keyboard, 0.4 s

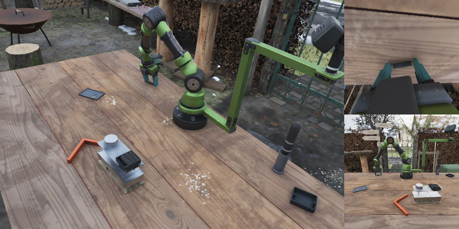R -67 735 1394, 15 97 20, -79 0 61, 62. Camera 756, 4 56 82, 100 -7 0

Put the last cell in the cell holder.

> x40
